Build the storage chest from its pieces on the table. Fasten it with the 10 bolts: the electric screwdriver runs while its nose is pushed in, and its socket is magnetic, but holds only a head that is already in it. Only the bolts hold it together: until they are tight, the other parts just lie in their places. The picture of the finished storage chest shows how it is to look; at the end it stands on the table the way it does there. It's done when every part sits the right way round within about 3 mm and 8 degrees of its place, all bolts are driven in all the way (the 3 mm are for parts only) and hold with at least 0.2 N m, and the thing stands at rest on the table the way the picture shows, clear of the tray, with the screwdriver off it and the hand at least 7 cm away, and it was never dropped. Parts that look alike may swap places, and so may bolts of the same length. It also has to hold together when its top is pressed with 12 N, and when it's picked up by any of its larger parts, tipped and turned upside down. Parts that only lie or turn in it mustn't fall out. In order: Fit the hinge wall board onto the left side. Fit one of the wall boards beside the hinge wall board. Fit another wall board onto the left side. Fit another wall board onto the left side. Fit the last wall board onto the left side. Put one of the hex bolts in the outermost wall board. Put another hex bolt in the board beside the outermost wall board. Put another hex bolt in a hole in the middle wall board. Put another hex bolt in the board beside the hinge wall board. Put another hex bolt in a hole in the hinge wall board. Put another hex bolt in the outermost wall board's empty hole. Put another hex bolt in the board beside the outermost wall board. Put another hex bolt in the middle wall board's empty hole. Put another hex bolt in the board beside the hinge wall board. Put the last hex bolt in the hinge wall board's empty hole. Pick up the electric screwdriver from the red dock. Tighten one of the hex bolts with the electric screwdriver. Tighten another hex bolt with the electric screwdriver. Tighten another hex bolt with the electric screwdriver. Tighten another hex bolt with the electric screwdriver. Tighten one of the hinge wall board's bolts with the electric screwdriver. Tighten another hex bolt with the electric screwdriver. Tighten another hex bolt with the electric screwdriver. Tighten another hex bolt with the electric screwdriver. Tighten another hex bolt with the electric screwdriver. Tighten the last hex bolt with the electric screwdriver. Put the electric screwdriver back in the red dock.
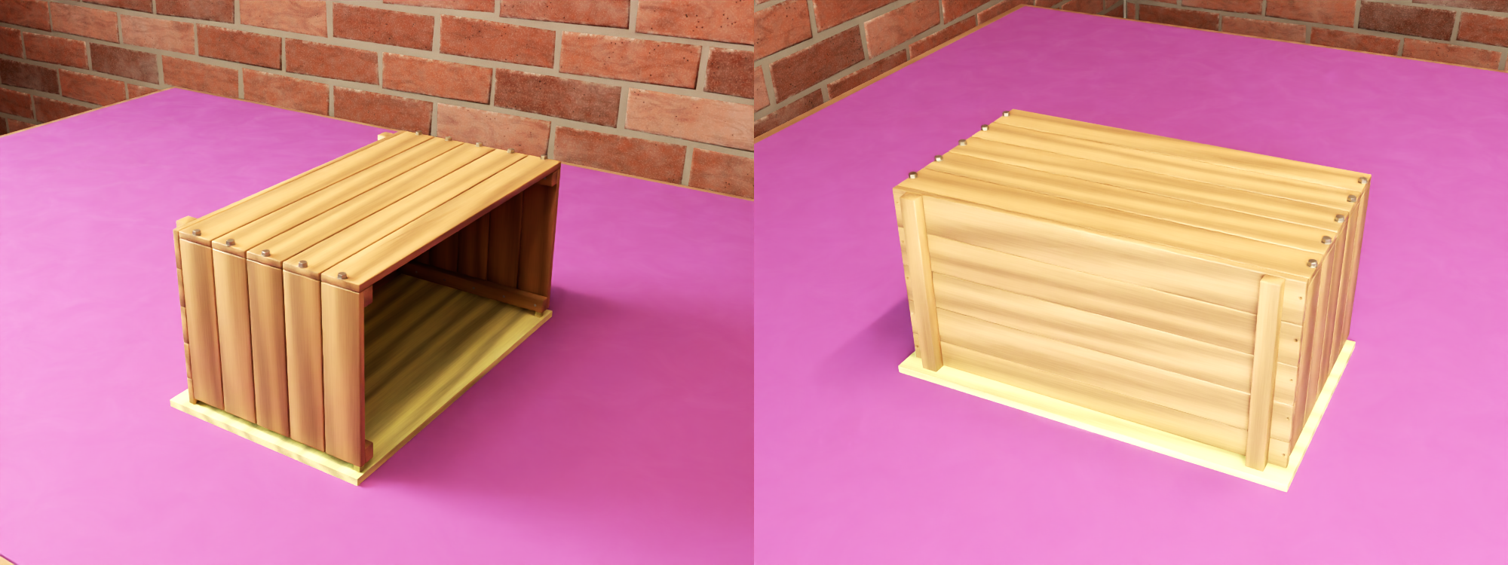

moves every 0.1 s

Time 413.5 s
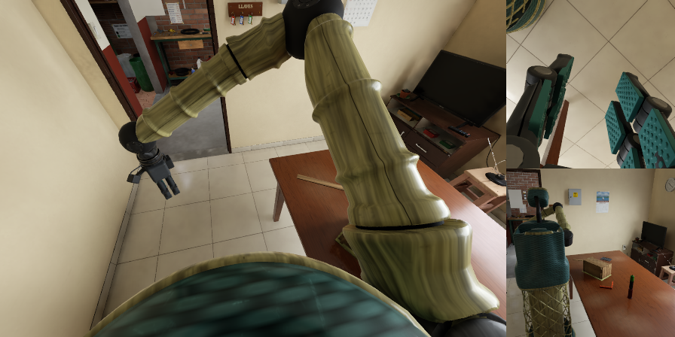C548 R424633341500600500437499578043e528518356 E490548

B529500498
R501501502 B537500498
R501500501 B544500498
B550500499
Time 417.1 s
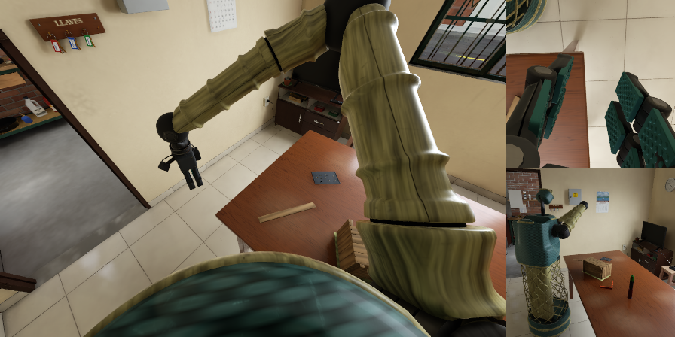C548 R444633351500600500449500586043e548515355 E490548

R498499499 B500500423
R495500498500499500500 B500500427
R492500496 B500500432
R490500495500498499500 B500500438
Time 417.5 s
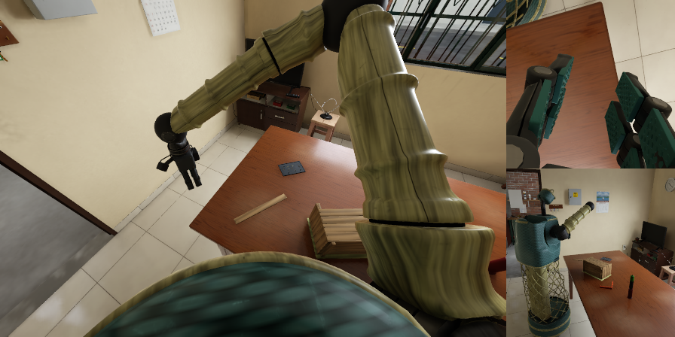C548 R443633350499600499448500586043e549515354 E490548

R488500495501497499500 B500500445
R486500494501497500500e488503501 B500500452
R485500492500497500500 B500500460
R484500491500497500500 B500500469
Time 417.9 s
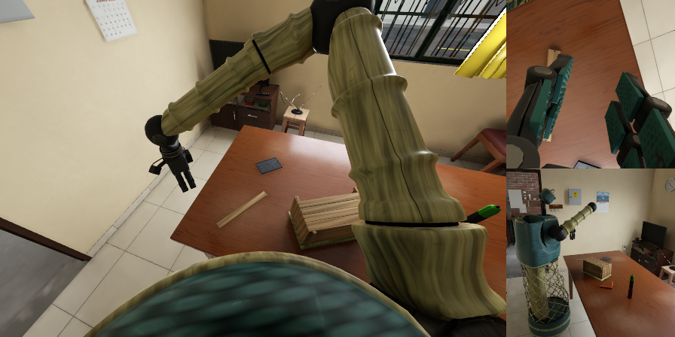C548 R437633348500600500445500584043e542516355 E490548

R482500491500496500500 B500500478
R480499490500496500500 B500500487
R480500489500496500500e483504499
R482500490500496500500
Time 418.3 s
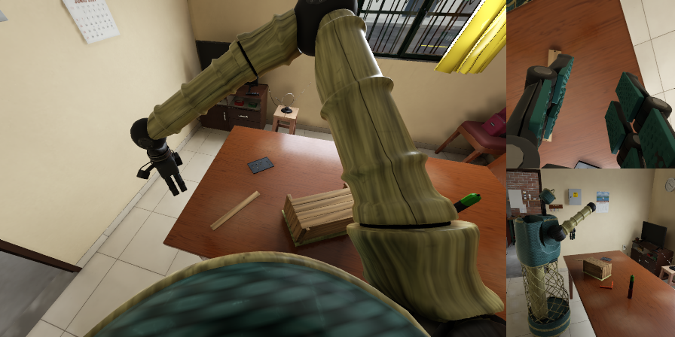C548 R429633343500600500440500580043e533517355 E490548

R487500493500497500500
R493500496
R497500497
hold
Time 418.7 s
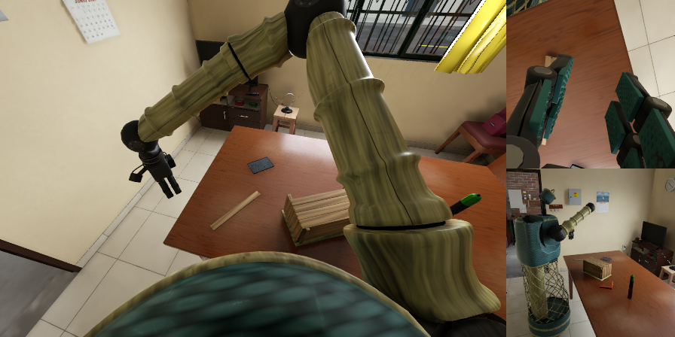C548 R425633341500600500438500578043e529517354 E490548

R500500500
hold
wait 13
E492501
E468505
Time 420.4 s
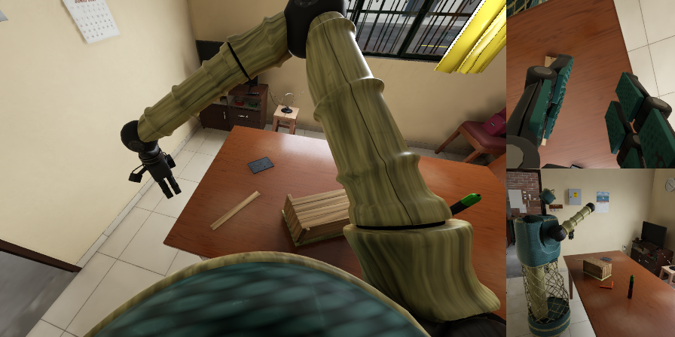C548 R424633340500600500438500578043e529517354 E490548

E435510
E404515
E386518
E386518
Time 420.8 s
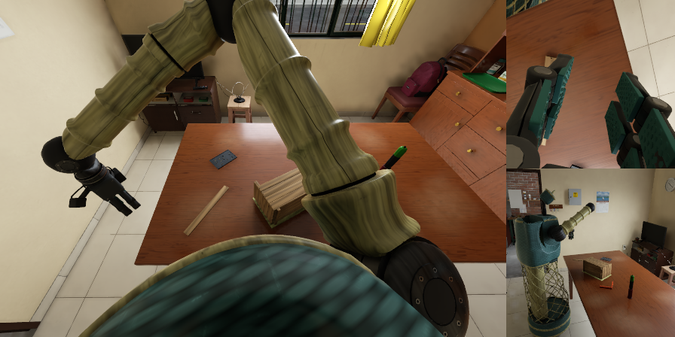C551 R391632309500600500415500553043e484516356 E470551

E405515
E439510
hold
hold
